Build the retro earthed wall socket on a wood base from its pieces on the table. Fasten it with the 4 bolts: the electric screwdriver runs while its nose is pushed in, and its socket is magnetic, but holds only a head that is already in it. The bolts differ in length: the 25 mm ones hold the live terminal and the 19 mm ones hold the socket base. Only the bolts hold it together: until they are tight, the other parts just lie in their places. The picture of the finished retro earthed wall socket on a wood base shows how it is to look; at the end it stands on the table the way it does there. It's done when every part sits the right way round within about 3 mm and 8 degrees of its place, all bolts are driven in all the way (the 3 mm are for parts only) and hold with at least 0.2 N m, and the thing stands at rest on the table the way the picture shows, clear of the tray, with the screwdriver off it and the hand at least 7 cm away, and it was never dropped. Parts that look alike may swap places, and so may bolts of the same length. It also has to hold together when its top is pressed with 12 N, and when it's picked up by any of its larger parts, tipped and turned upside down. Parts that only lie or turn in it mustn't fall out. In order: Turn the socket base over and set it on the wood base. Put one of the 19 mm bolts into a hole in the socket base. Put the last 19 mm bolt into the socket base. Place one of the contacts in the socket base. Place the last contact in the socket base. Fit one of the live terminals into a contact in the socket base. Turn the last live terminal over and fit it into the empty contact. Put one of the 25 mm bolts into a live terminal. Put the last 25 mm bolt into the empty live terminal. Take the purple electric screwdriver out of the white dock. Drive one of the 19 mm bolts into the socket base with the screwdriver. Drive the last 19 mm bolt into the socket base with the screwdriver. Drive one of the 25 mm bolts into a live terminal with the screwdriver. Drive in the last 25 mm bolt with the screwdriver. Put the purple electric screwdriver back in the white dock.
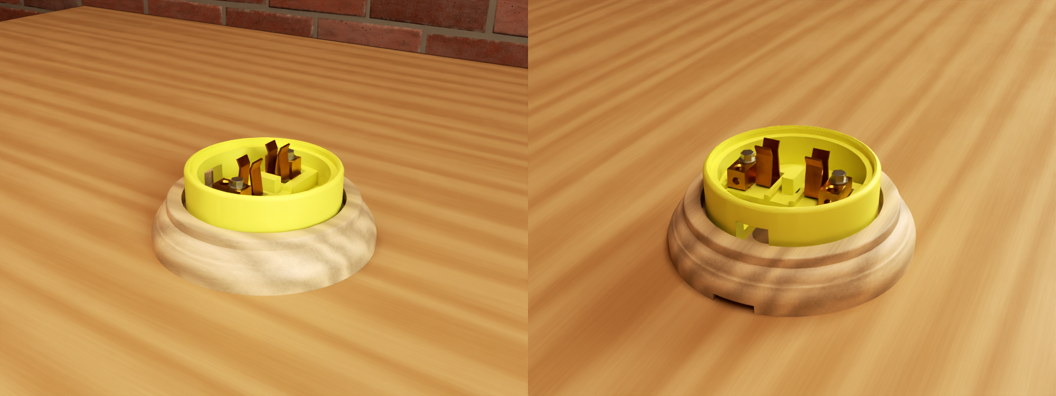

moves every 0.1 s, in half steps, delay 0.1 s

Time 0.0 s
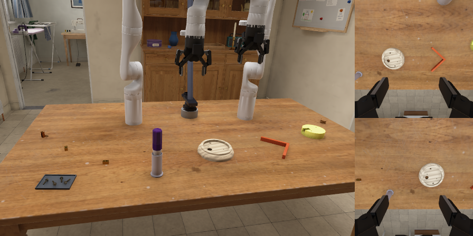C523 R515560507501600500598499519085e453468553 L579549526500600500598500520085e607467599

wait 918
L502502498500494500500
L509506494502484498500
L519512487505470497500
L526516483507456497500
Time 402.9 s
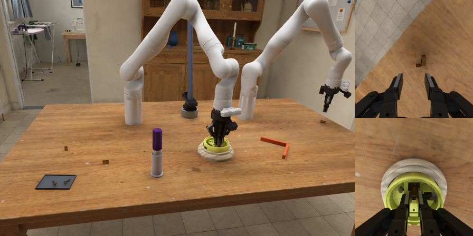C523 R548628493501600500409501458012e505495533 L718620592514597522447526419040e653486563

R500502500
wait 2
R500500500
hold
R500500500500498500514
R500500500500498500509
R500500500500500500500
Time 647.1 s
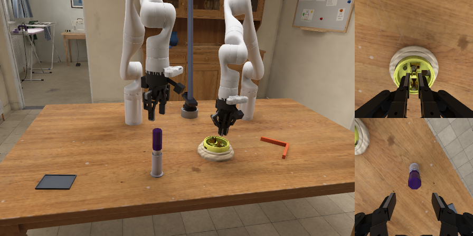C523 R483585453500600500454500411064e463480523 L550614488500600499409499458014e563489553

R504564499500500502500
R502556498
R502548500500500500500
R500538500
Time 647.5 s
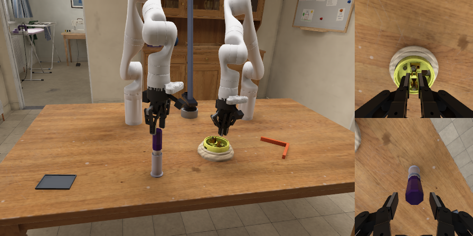C523 R484598452499600500454499411057e465483519 L550614488500600499409499458014e563489553

R500526500
R498514500
R498508500
R498506500
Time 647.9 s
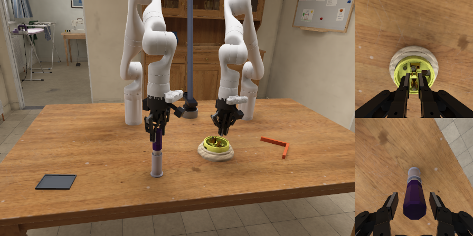C523 R484603452499600500454499411057e465484517 L550614488500600499409499458014e563489553

hold
hold
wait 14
R500500500500500500460
R500500500500500500460
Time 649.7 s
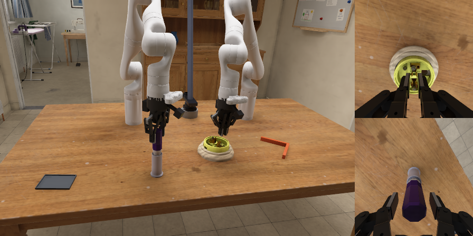C523 R483604452499600500454499411057e465484517 L550614488500600499409499458014e563489553

R500500500500500500460
R500500500500500500460
R500500500500500500490
R500500500500500500490
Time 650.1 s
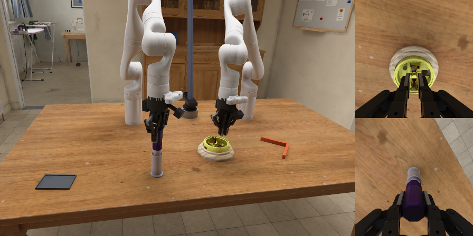C523 R483604452499600500454499411032e465484517 L550614488500600499409499458014e563489553

R500496500500500500490
R500484500
R500466498
R500446498
R498438498
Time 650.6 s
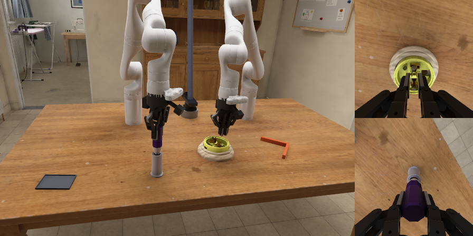C523 R484598452499600500454499411032e464482519 L550614488500600499409499458014e563489553

R500436500
R500436500
R500436500
R498442502
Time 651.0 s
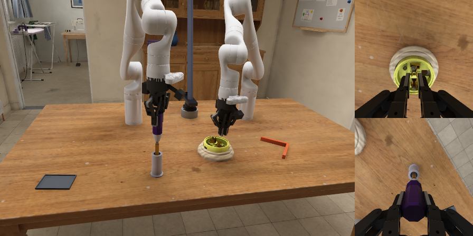C523 R483583452499600500454499411032e463480523 L550614488500600499409499458014e563489553

R498454502
R500468500
R502486500
R502494500
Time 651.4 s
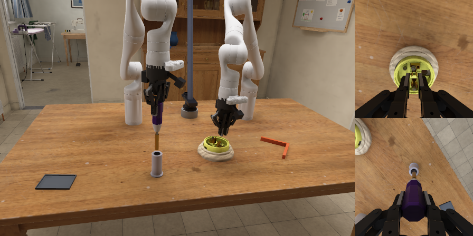C523 R483578453499600500454499411032e462479525 L550614488500600499409499458014e563489553

hold
hold
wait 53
L500500500500502502504
L500500498497508505500
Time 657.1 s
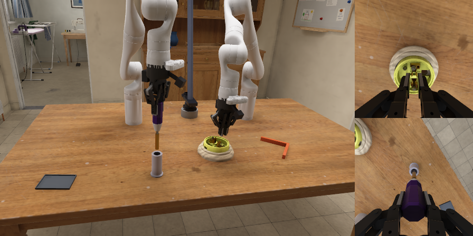C523 R483577453499600500454499411032e462479525 L550615488499600499409498459014e563489553

L503500496492516509505
L505498497485524513500
L504498499482530519505
L507498497482534521500e586468501
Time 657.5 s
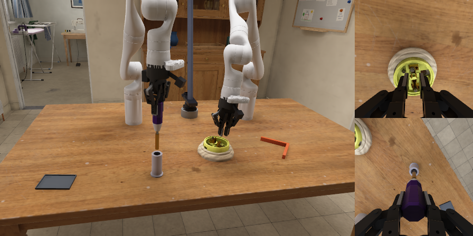C523 R483577453499600500454499411032e462479525 L550614487489599491404487474024e571485554

L506498499482534521505e600474489
L506498499482532521500e605480486
L504496499482532519500e605488484
L506496499484530519505
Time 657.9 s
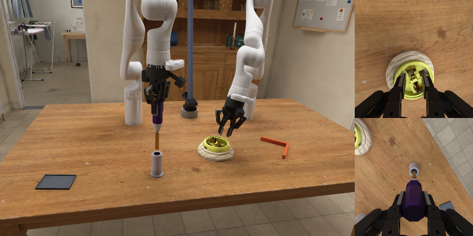C523 R483577453499600500454499411032e462478525 L551614487473595483404473500029e591481551

L504496501484530519500e613504478
L506498499484530519500
L504498501484530519504e627526468
L504498499484530521500
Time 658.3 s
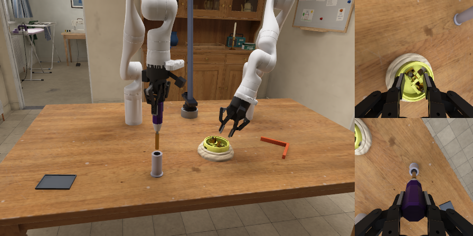C523 R483577453499600500454499411032e462478525 L552614487458588480410463524037e614483547

L504498499484532521500e646552466
L504498499483534523505
L504496499480538527500e662590467
R505498503500496500500 L506496499478542528505
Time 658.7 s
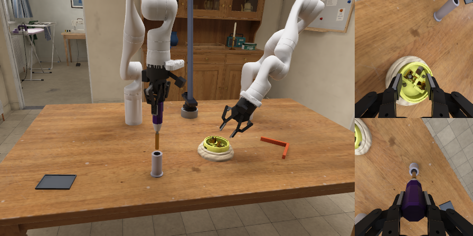C523 R483577453499600500454499411032e462479525 L553613488438576482429455554047e642495540

R516498509500492500500 L507496497478542528500
R536498522500484500500 L507496497478542528504
R557498532500474500500 L508496500478542528500
R573500541500466500500 L508496500478542528505
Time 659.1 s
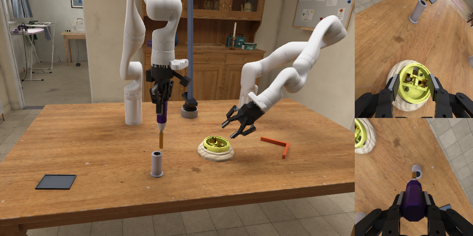C523 R490578456499600500465499406032e463478527 L555612488423563491454455576052e668518536

R582500547502462500500 L506498499478544526500
R586500552502458500500 L508498502478544526505
R586498552500458500500 L508498502478542526500
R584498551500458500500 L508500502478542526504
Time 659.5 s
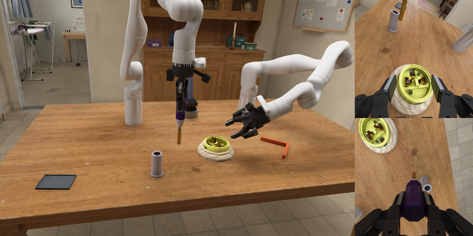C523 R508578467499600500494500400032e467478530 L557611488412547507488464593062e679543533

R584496551500458500500 L506498501478544526500
R584496551502458498500e531504510 L507500504478544526505
R583496553500458498500 L509500504479544524500
R584496551500460500500 L505506505479544524504
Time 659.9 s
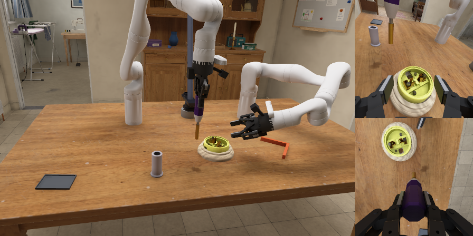C523 R525577478499600500524500403032e473478532 L560610489410534527522481596071e678562526

R589498553500460500500 L496512507479544524500
R589500553500458500500 L485530515484536521500
R584498551500458500500 L465550520489524512500
R576502546500464498500 L459558520497512505500
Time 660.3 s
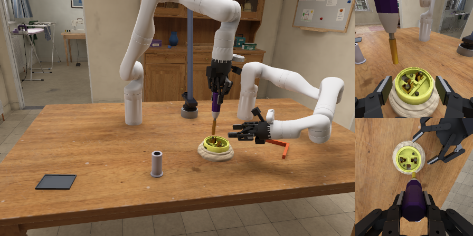C523 R546577490499600499555500417032e481481532 L556618491415526546547499588075e668576518

R566514540502470498500 L468544518500506502500
R545524527500478500500 L485526511500500500504
R524526513500490500500 L493510507
R507520504
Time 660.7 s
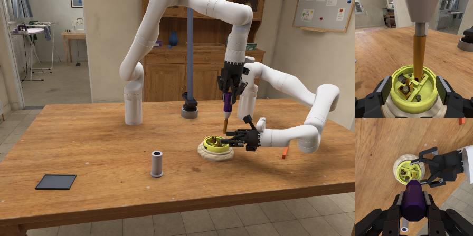C523 R554582495499600499565500424032e488485531 L552622494415525547548499588079e666581516

R500512500
L500500498500500500497
L500500500
hold
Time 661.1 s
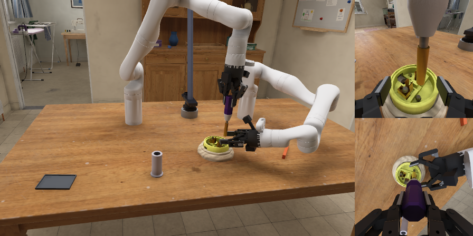C523 R554583495500600500565500424032e488485531 L553622493415525547548499588076e666581516

hold
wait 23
L500502500
L500510500
L500518500
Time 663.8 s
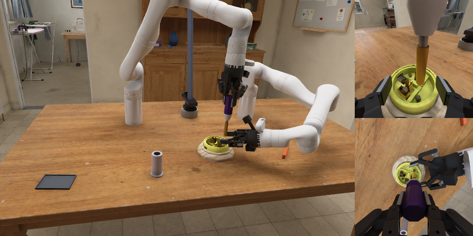C523 R554583495500600500565500424032e488485531 L553624494415525547548499588076e666581516

L500520500
L500514500
L500508500
hold
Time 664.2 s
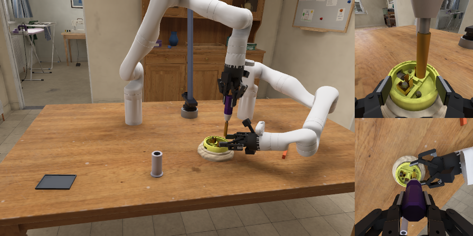C523 R554583495500600500565500424032e488485531 L553626494415525547548499588076e665584516

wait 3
L500502500
L500506500
L500510500
L500512502
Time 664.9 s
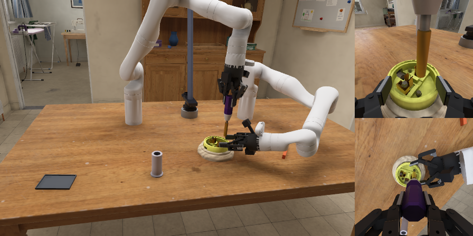C523 R554583495500600500565500424032e488485531 L553627494415525547548500588076e665584516

hold
L500514502
hold
hold
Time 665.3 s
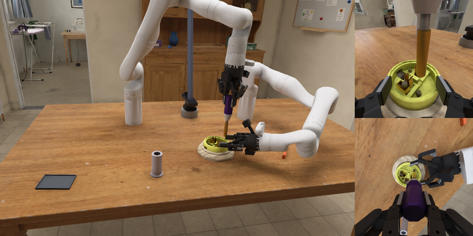C523 R554583495500600500565500424032e488485531 L553627494415524547548500588076e665584516

hold
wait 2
L500516502e495494495
hold
hold
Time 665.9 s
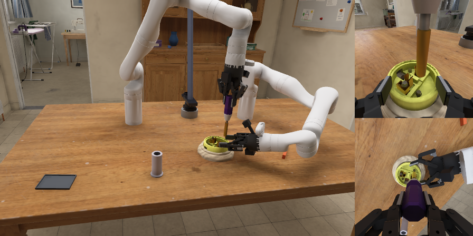C523 R554583495500600500565500424032e488485531 L553627493415524547548500588076e665583516

hold
hold
hold
hold
hold
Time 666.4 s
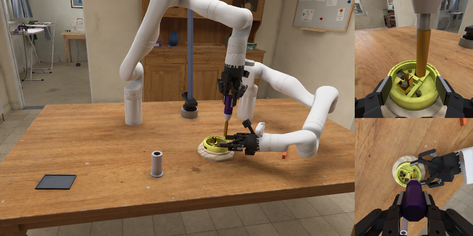C523 R554583495500600500565500424032e488485531 L553627493415524547548500588076e665583516

hold
hold
hold
hold
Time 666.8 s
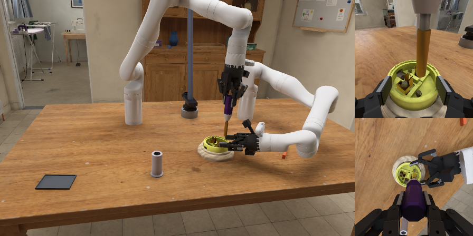C523 R554583495500600500565500424032e488485531 L553627493415524547548500588076e665583516

hold
hold
hold
hold
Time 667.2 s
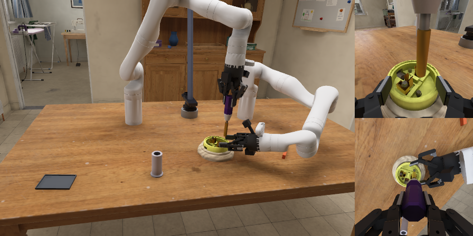C523 R554583495500600500565500424032e488485531 L553627493415524547548500588076e665583516

hold
hold
hold
hold
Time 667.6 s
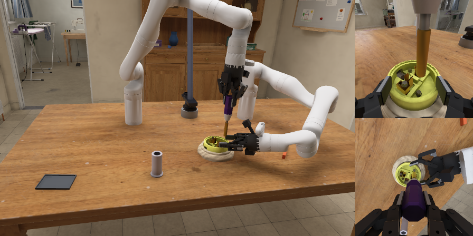C523 R554583495500600500565500424032e488485531 L553627493415524547548500588076e665583516

hold
hold
hold
hold
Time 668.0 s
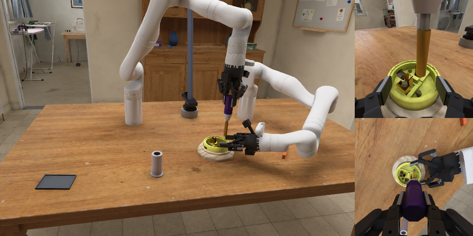C523 R554583495500600500565500424032e488485531 L553627493415524547548500588076e665583516

hold
hold
hold
hold
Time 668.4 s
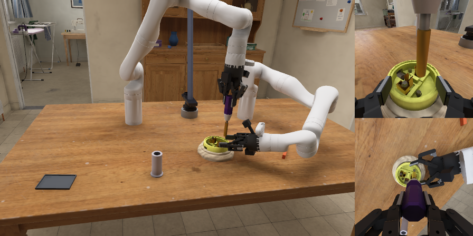C523 R554583495500600500565500424032e488485531 L553627493415524547548500588076e665583516

hold
hold
hold
hold
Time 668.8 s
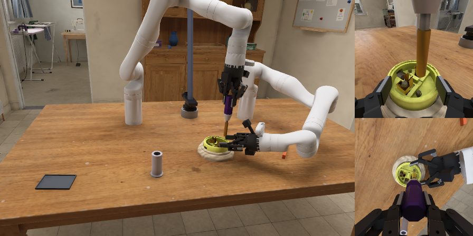C523 R554583495500600500565500424032e488485531 L553627493415524547548500588076e665583516

hold
hold
hold
hold
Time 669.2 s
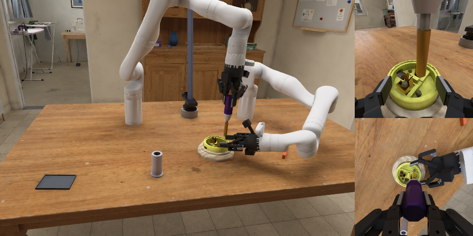C523 R554583495500600500565500424032e488485531 L553627493415524547548500588076e665583516

hold
hold
hold
hold
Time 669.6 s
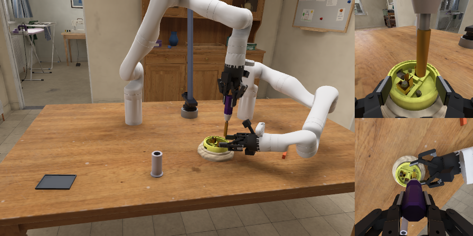C523 R554583495500600500565500424032e488485531 L553627493415524547548500588076e665583516

hold
hold
hold
R500510498
